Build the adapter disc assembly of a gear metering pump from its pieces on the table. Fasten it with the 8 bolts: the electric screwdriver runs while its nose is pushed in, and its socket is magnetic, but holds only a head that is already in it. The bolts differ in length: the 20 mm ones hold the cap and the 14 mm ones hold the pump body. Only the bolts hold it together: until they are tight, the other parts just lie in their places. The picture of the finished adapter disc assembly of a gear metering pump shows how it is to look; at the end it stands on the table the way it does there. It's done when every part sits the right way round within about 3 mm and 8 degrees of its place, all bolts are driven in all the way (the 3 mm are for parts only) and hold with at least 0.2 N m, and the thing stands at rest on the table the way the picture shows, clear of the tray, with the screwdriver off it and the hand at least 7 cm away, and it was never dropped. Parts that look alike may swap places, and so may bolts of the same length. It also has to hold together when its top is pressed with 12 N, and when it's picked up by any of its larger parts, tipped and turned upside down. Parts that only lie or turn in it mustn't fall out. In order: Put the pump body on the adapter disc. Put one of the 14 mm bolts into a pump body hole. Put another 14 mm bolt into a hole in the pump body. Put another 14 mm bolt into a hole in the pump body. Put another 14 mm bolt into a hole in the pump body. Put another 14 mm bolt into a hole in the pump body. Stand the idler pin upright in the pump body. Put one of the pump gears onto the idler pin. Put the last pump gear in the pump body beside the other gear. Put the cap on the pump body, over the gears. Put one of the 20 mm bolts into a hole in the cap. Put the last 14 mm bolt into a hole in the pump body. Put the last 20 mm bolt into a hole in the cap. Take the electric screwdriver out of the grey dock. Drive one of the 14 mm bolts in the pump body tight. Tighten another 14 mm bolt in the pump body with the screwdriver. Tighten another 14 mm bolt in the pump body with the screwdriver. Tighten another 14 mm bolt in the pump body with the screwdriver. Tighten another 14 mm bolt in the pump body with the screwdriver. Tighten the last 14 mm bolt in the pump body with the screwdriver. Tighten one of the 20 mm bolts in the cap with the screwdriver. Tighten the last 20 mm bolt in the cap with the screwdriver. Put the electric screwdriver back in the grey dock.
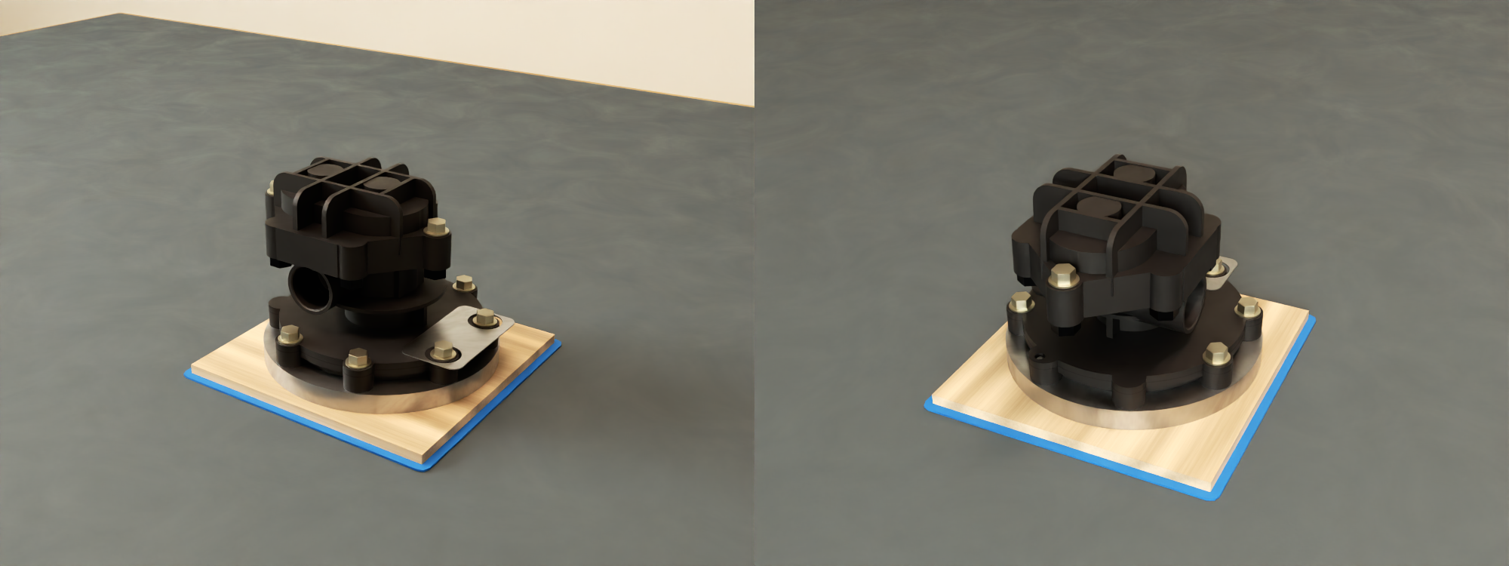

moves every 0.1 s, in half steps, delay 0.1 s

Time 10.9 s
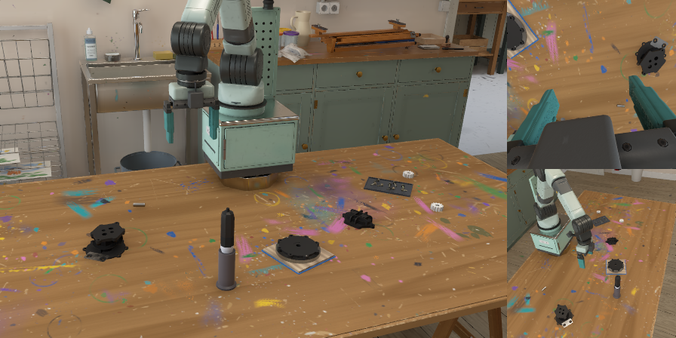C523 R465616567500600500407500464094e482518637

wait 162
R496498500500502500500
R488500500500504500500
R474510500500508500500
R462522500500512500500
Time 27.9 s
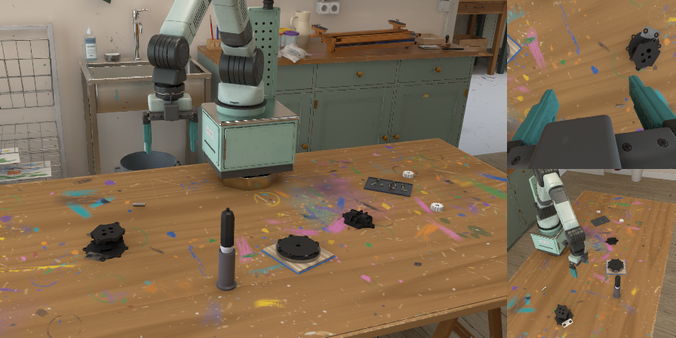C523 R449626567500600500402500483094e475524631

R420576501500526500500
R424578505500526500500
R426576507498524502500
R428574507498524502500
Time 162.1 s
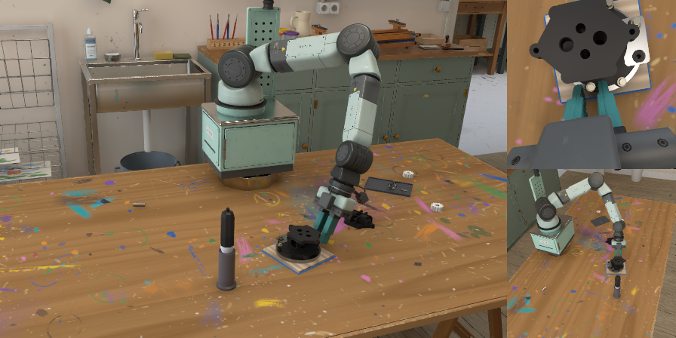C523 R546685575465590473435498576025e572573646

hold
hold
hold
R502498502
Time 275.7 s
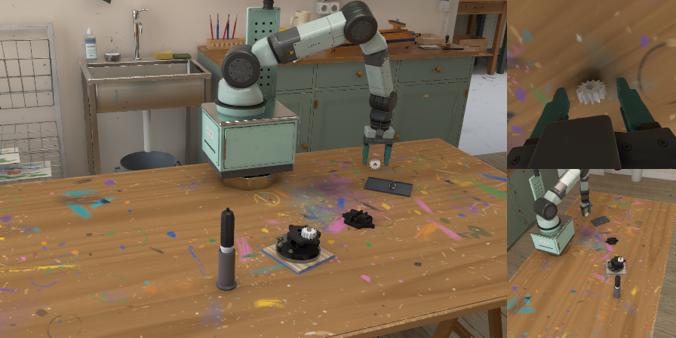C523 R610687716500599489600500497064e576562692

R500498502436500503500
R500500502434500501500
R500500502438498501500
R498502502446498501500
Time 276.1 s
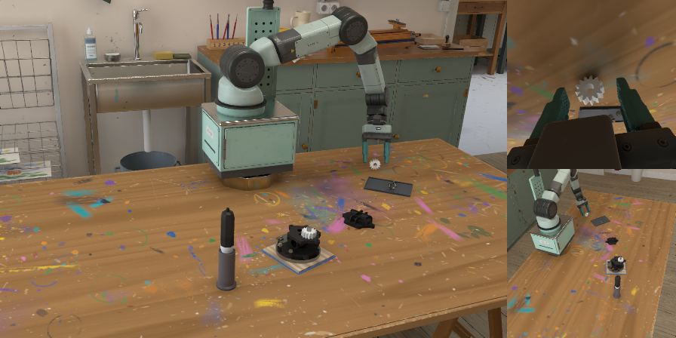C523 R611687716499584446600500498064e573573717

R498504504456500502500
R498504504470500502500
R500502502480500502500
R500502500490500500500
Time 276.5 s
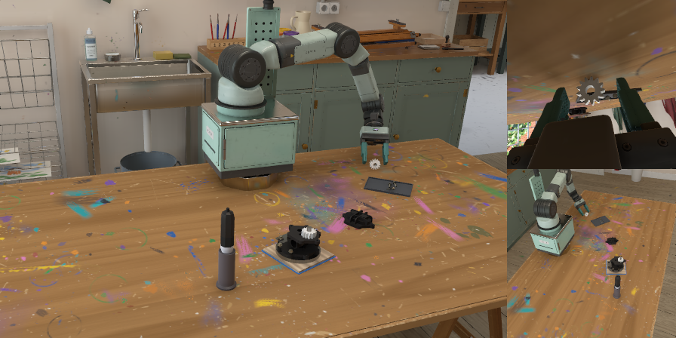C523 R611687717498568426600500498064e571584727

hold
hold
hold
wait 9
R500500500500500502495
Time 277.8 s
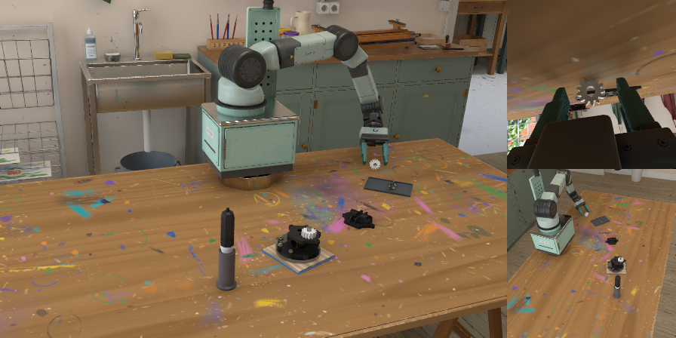C523 R611687717498567426600500498064e571585728

R498502500500500504500
R498504500500502506490
R498504502500502508500
R498502502500500506500
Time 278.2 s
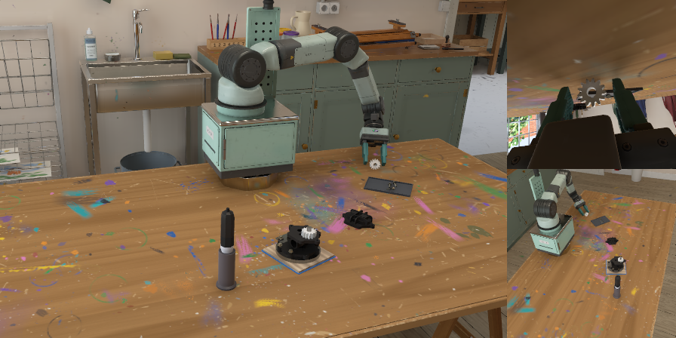C523 R610688717495567426600504497054e571587727

R498500500500500504500
hold
hold
R500502502500500500460
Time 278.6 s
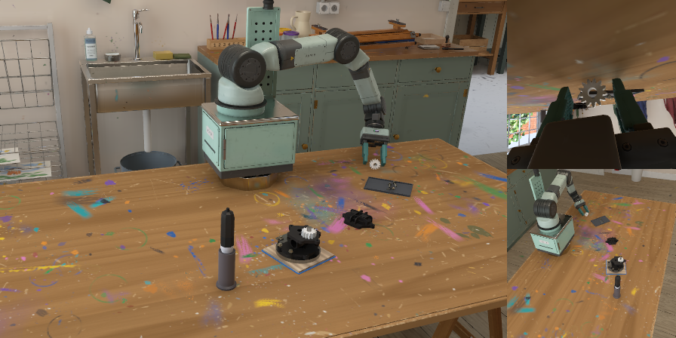C523 R610688717493567426600506497054e572588727

R500502502500500500460
R500500500500500500460
hold
R500500500500500500460
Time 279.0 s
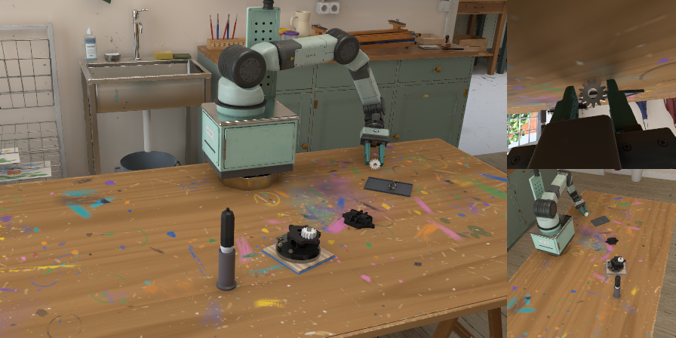C523 R610688717493567426600506497036e572588727

hold
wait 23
R500498500
R500492500
R500482498
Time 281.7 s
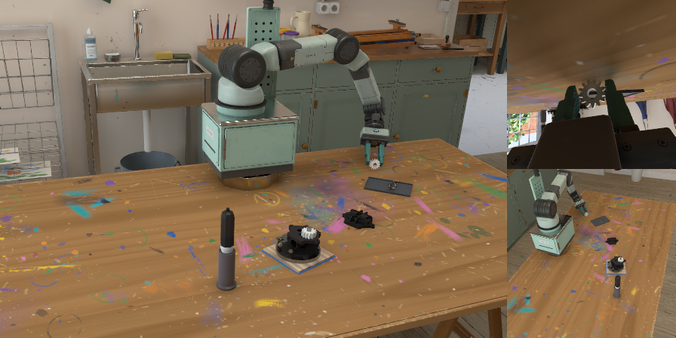C523 R610688717493567426600506497036e572587727

R498472494502502500500
R496464484508508498500
R492458468516514498500
R490456450526522498500
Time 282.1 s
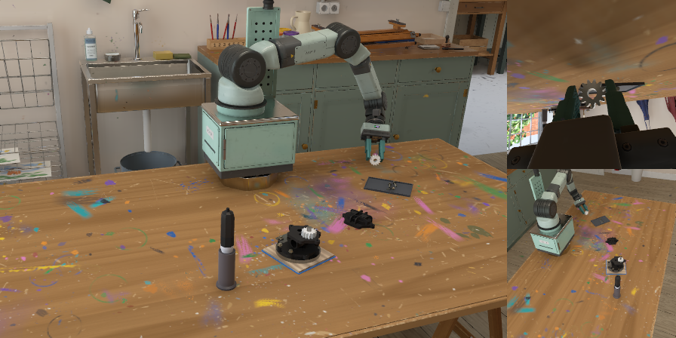C523 R609682715491570429600506493036e572577722

R487458434536530496500
R481464422542534492500
R479468414542538490500
R479472410540540486500
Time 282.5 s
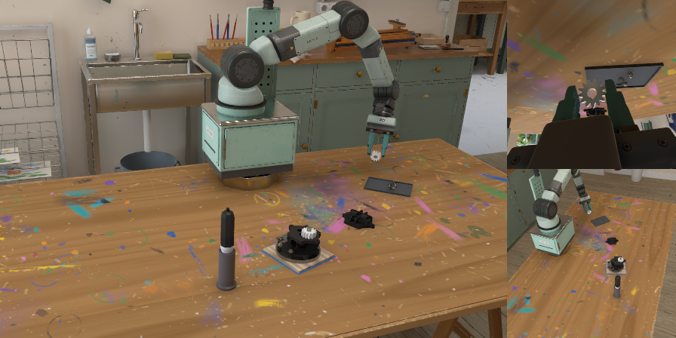C523 R606673700482587454596506473036e572556697

R477476408540540484500
R475478412536538482500
R473476406534540478500
R471478408532542476500
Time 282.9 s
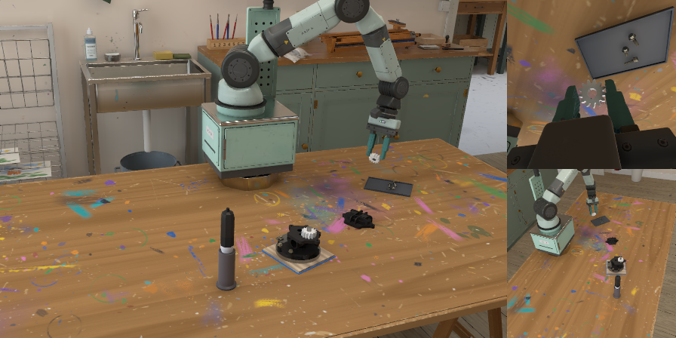C523 R600667677487599489583505444036e564542670

R469480408528542476500
R467480410524540476500
R467478406522540474500
R467478408518540474500
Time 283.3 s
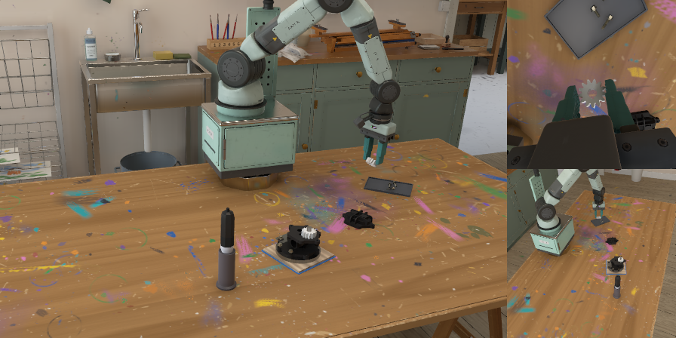C523 R594663660503600508566504425036e548534647

R461480408514542474500
R455482406512542474500
R455484408510540474500
R453484406508542474500
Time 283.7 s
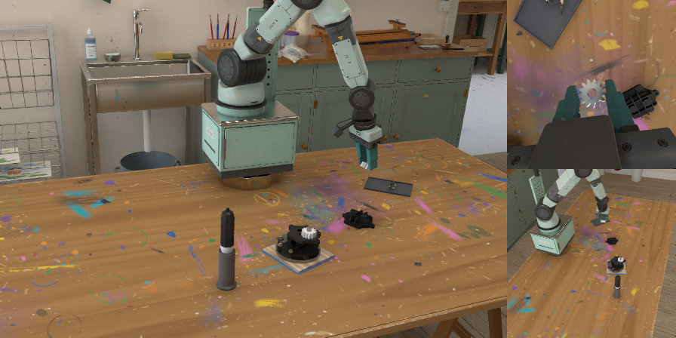C523 R585659640526596514540503408036e527532629

R449488407506542476500
R445492407504542478500
R443492405502542478500
R437492403500542480500
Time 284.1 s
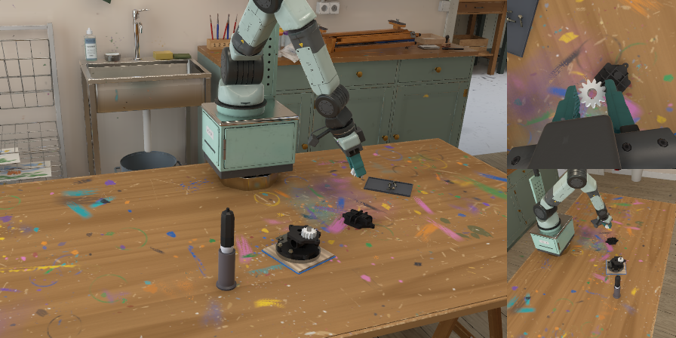C523 R574656620546589506510502401036e503535617

R433494407498542482500
R431494409496544484500
R429496409496544486500
R429498415496544488500
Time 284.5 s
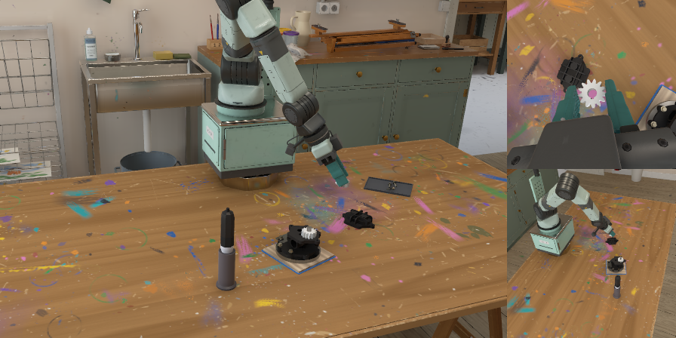C523 R558655597557581486474501404036e482538613

R427500419494544490500
R425506423494542492500
R423512425496542494500
R427520431496538494500
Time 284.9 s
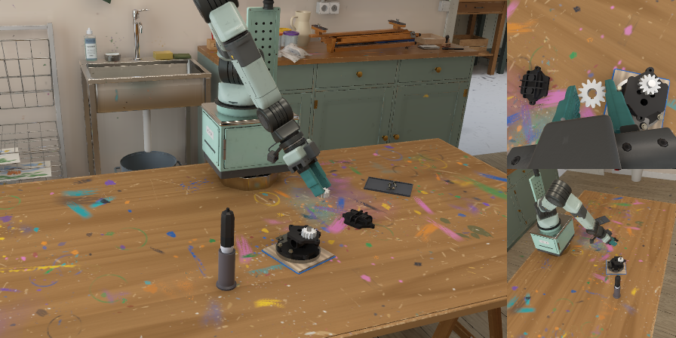C523 R544656581555577467448501415036e470541614

R442530449496530496500
R460536464496522498500
R478536480498514500500
R490534490
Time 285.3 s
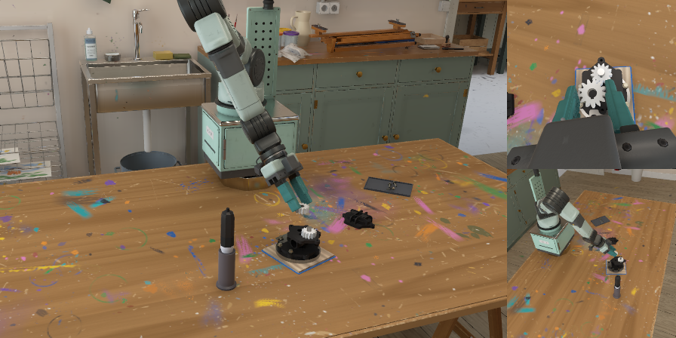C523 R532662571549574454431501427036e467548610

R498524498
R500516502
hold
R500502500
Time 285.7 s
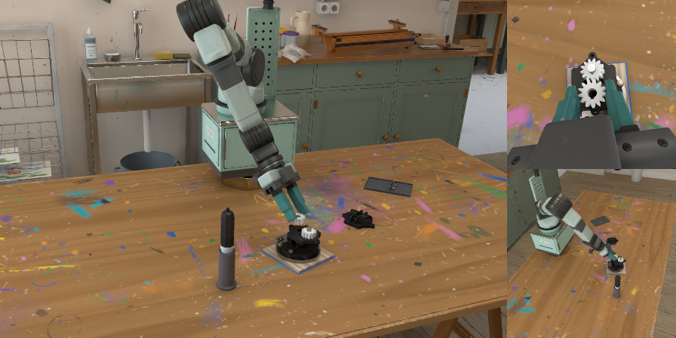C523 R532667571548574454430501428036e467551608

hold
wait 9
R500504500
R502508500
R502514500
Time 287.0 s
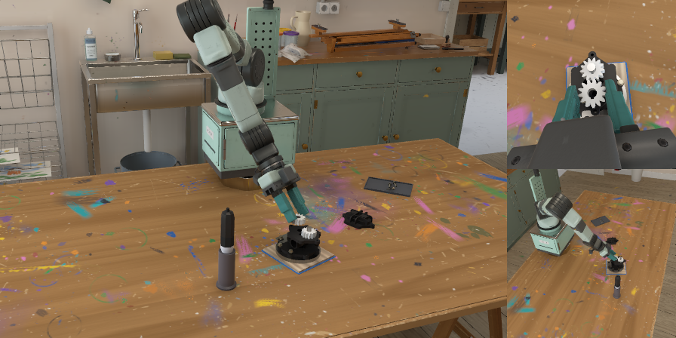C523 R532667571548574454430501428036e467552607

R502518500
R500516498
R500514498
R500510498
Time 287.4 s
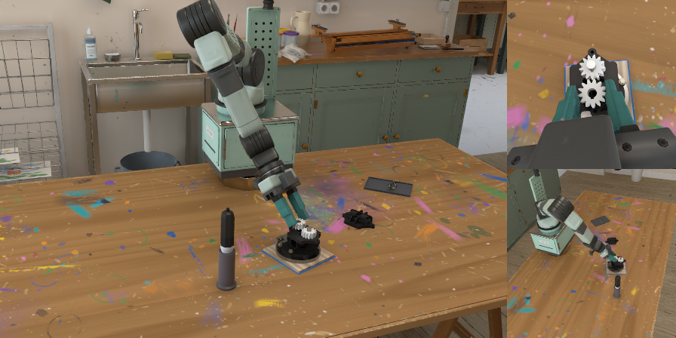C523 R532671570548574454430501428036e468555605

R502506498
R504502496
R504502496
R504502496
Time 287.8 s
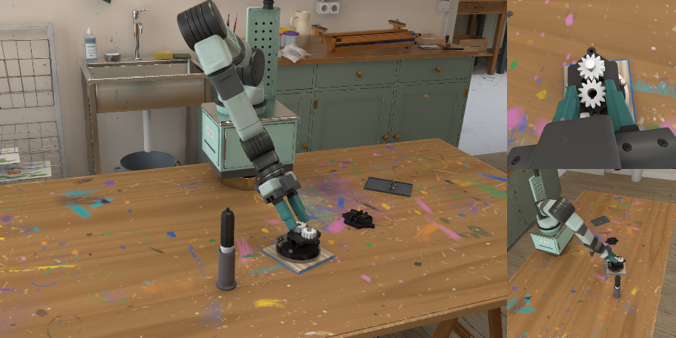C523 R533672570548574454430501428036e468556605

hold
R502502498
hold
hold
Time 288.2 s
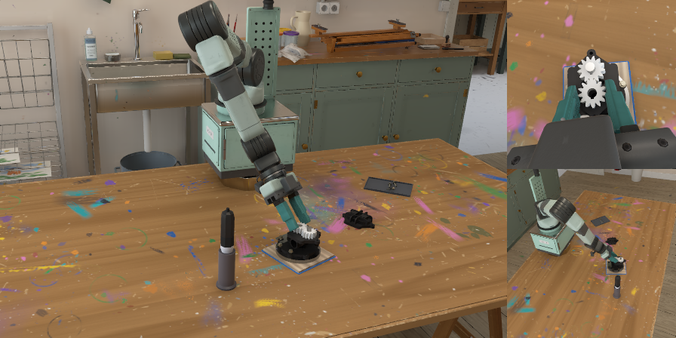C523 R533672569548574454430500428036e469556604

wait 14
R500502500500500500514
R500502500500500500510
hold
hold
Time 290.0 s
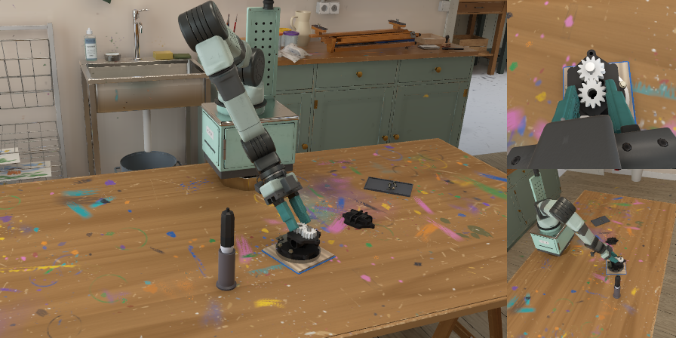C523 R533673569548574453430500428046e469556604

R500496500
R498490502
R496482504
R496474504e492478516
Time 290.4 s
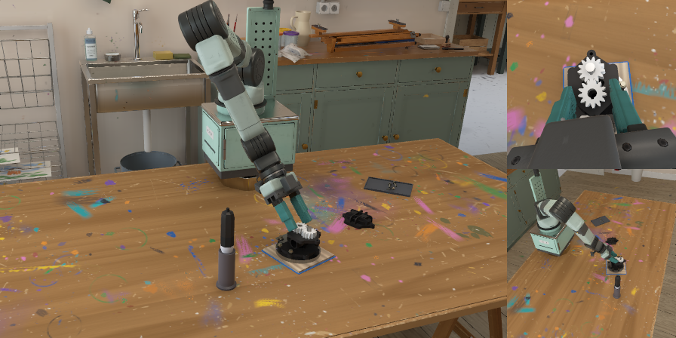C523 R533671570548574454430500428046e468554605

R496472504
R496478504
R498486504
hold
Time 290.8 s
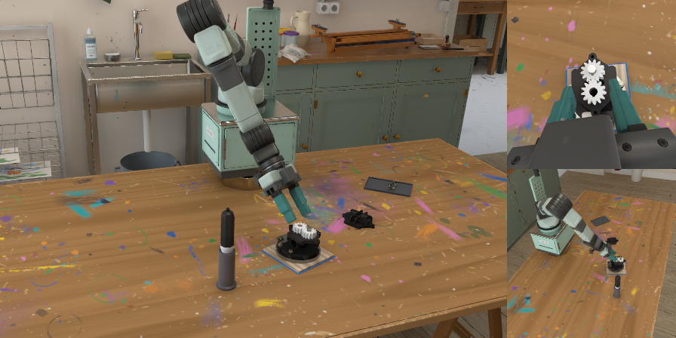C523 R532666570548574453430500428046e467550608

hold
hold
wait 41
R500500500500500500505
R502496502502500500500
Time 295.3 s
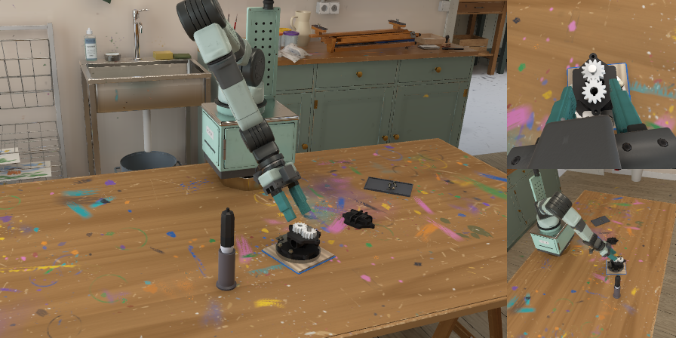C523 R532666571548574454430500428049e467550608

R506492504502500502505
R520488512506500506500
R536488522510500510513
R552492537514498516500
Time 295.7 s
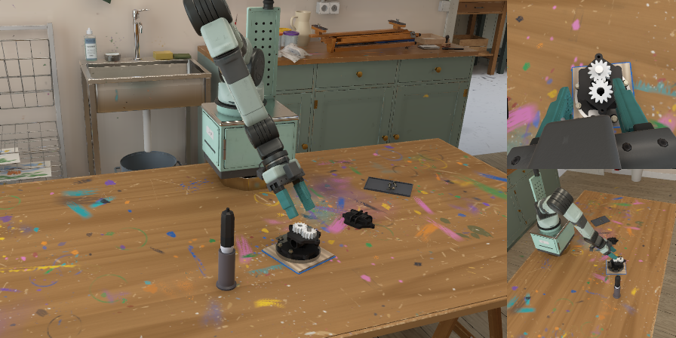C523 R536664573545578457430501428068e475544610

R566496551518498520513
R577502563522498524500
R581510569524498526510
R575514569524498524500
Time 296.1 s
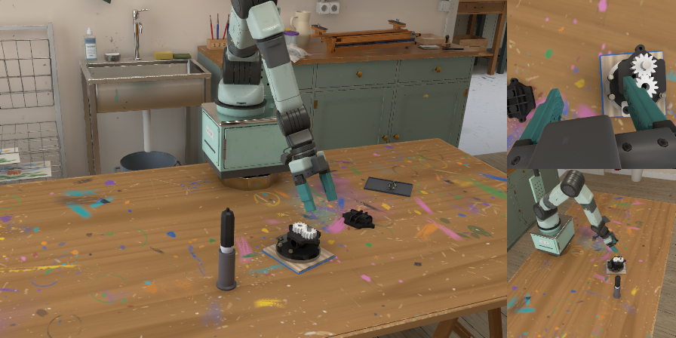C523 R554665588530591473432500427091e506535617

R571516567522496522500
R567518565520496522503
R563522567520498522500
R563526571520498524500
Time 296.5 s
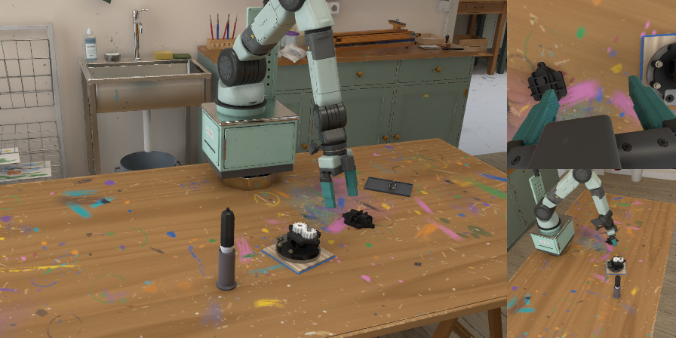C523 R566668601516598486433501426094e536536632

R557532567518496522500
R553538563516496520500
R538538546512498516500
R526534532508498510500
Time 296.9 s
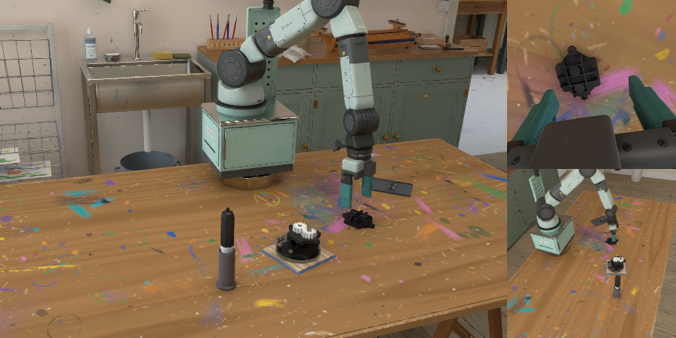C523 R577676613502600498434500425094e556544645

R514526516
R506516506502500500500
R502508502
hold
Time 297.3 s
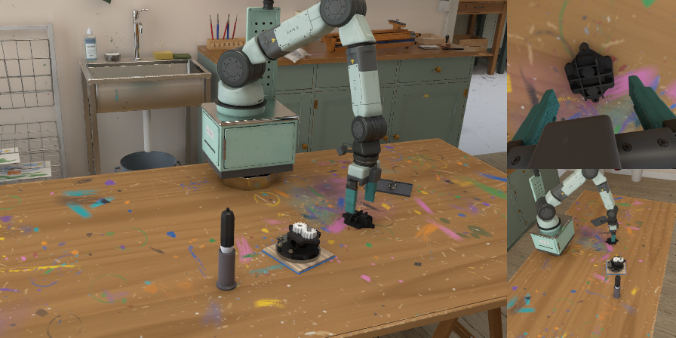C523 R579680615500600500434500425094e559548645

hold
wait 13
R500504500
R500510500
R502518500
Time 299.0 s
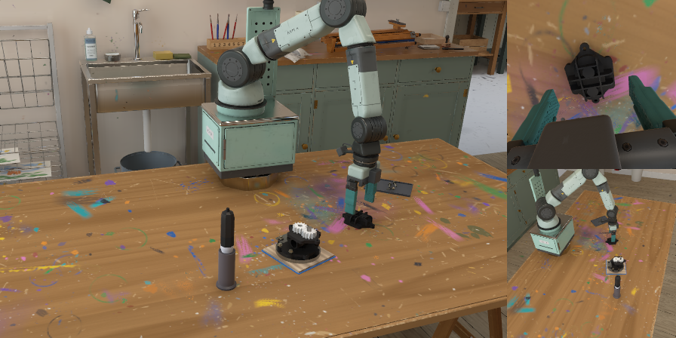C523 R579681616500600500434500424094e559548644

R502528500
R500534500500500502500
R500536500
R502532500
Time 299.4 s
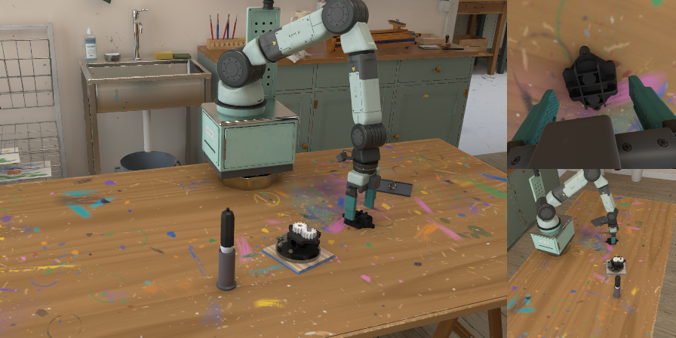C523 R579688616499600500434500424094e561554642

R502526500
R500518502
R500510500
hold
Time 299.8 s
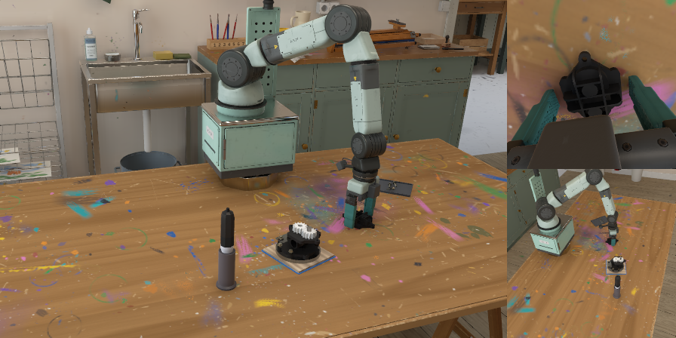C523 R580692616499600500434500424094e562557640

R500502500
R500500500500498500467
hold
hold
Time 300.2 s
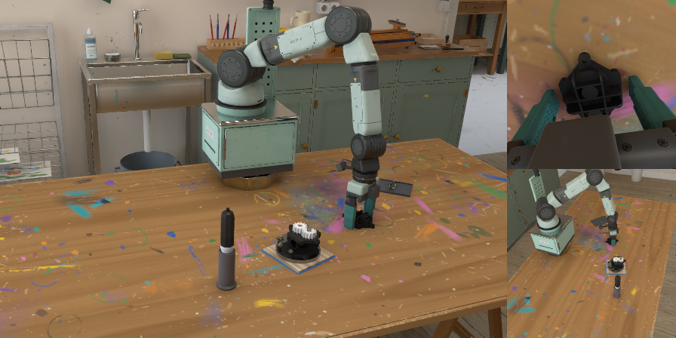C523 R580692616499600500435500424093e562558640

hold
hold
hold
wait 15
R500496500
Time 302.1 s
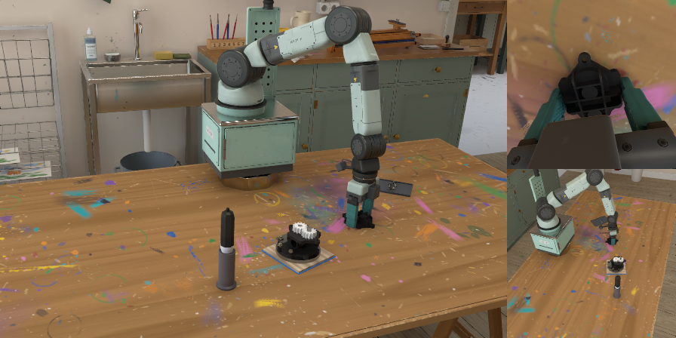C523 R580692616499600500435500424073e562558640

R500490500
R500480498
R496468494500502500500e494476514
R488456482
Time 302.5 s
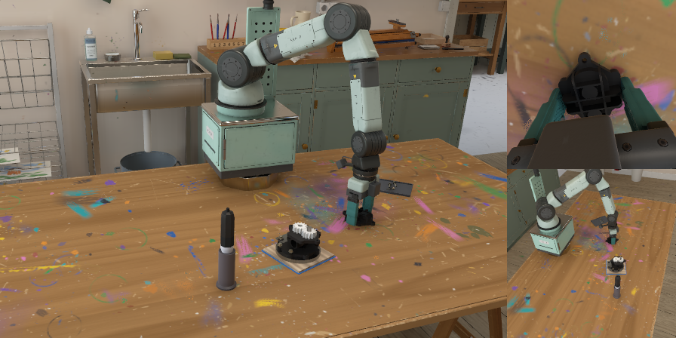C523 R579687615499600500435500424073e561554642

R480448472500502500500
R466446456500504500500
R455450446500504500500
R447454433500506500500
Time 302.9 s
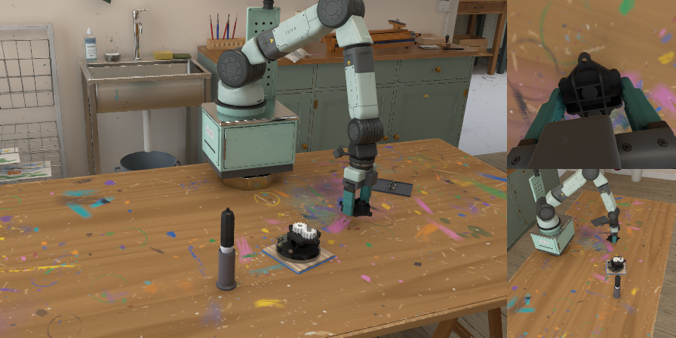C523 R572677606500600500433500426073e554546640

R443460427500506500500
R439462423500506502500
R437464423500508502500
R435470425500508500500
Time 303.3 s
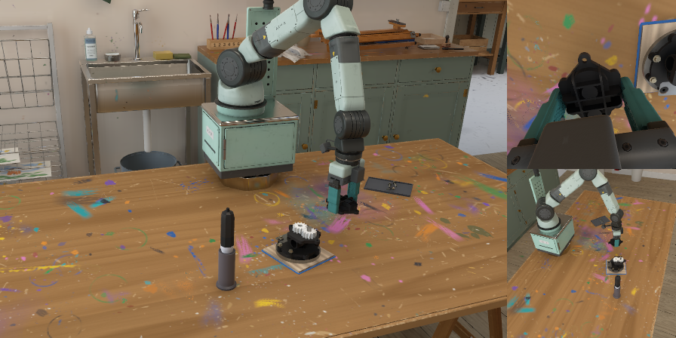C523 R558667588499600500429499430073e545542633

R431474425500506500500
R431478429500506500500e462500468
R427482431500506500500
R437496443500506500500
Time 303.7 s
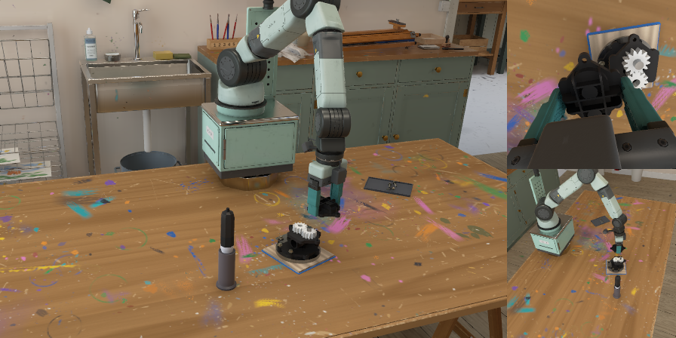C523 R542663573499600500426500433073e535541625

R448510455
R464522468498504502500
R480524478
R490522490
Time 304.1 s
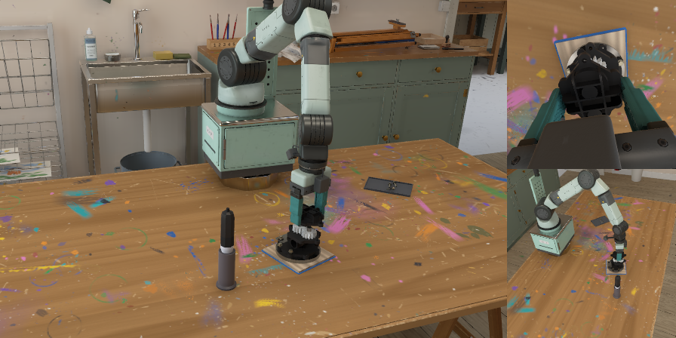C523 R536667566499600500424499435073e532546619

R496516498
R500510500
hold
hold
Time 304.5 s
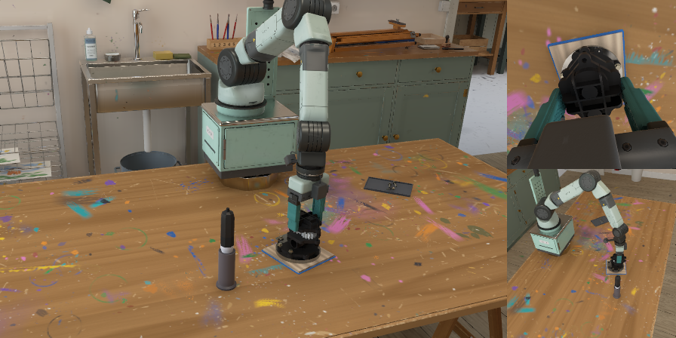C523 R535669566499600500424499435073e532547617

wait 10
R500502500
hold
R500504502
R500506502
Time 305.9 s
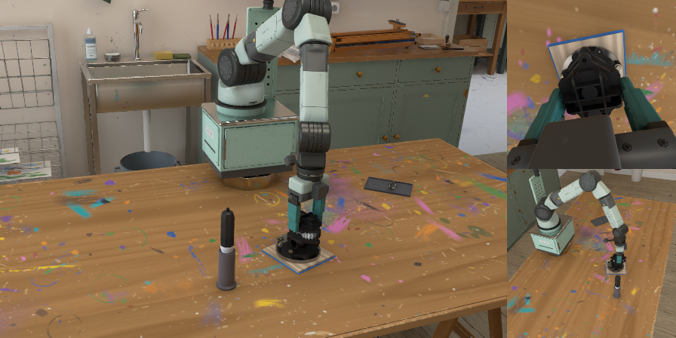C523 R535670566499600499424499435073e532547617

R500508502
R500506500
R500506500
R500506500
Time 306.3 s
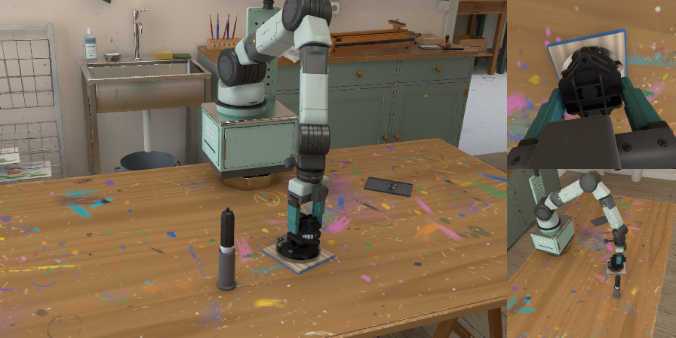C523 R535672567499600500424499435073e532548617

R502506500
R500506500
R500508500
R500508500
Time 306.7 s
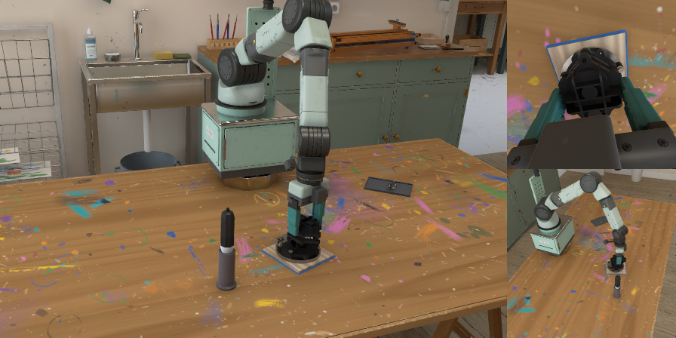C523 R536673567499600500424499435073e532549616

R500508500
R498510500
R500508500
R500504500
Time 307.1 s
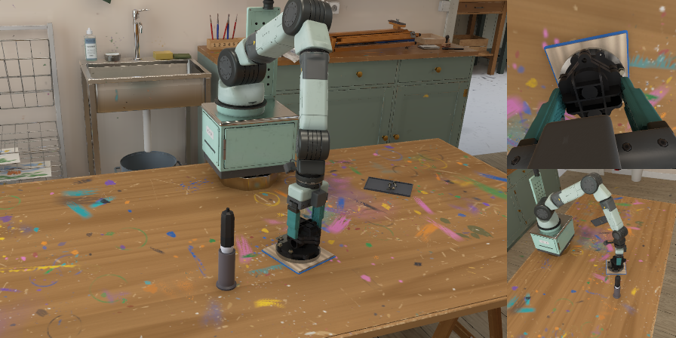C523 R535675567499600500424499435073e532551615

hold
R500500500
hold
hold
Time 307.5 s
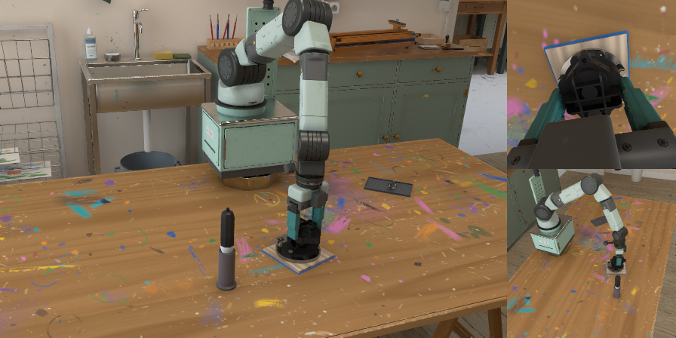C523 R535675567499600500424499435073e532551615

hold
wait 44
R500500500500500498515
hold
R500500500500500500500
